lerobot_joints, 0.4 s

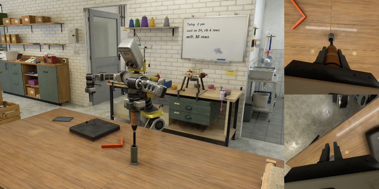R joints 77 61 -71 121 -92 100 -131, 372 -241 142, 0 0 -100, -18 98 0, 14. L joints 108 79 -85 52 79 -110 -6, 352 657 243, 0 0 -100, -38 93 0, 35. Torso joints 340. Base. Camera 813 1694 666, -43 -87 -24, -90 44 0
{"right_j1.pos": 76.5, "right_j2.pos": 60.9, "right_j3.pos": -70.8, "right_j4.pos": 121.2, "right_j5.pos": -91.7, "right_j6.pos": 99.7, "right_j7.pos": -131.2, "right_grip.pos": 13, "left_j1.pos": 107.7, "left_j2.pos": 79.0, "left_j3.pos": -85.0, "left_j4.pos": 52.4, "left_j5.pos": 78.7, "left_j6.pos": -109.8, "left_j7.pos": -6.3, "left_grip.pos": 32, "t1.pos": 340.2, "forward.pos": 0.0, "left.pos": 0.0, "turn_left.pos": 0.0}

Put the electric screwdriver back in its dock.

{"right_j1.pos": 76.5, "right_j2.pos": 61.0, "right_j3.pos": -70.8, "right_j4.pos": 121.3, "right_j5.pos": -91.7, "right_j6.pos": 99.6, "right_j7.pos": -131.2, "right_grip.pos": 13, "left_j1.pos": 105.4, "left_j2.pos": 80.1, "left_j3.pos": -85.3, "left_j4.pos": 54.0, "left_j5.pos": 80.2, "left_j6.pos": -107.8, "left_j7.pos": -5.4, "left_grip.pos": 23, "t1.pos": 340.3, "forward.pos": 0.0, "left.pos": 0.0, "turn_left.pos": 0.0}
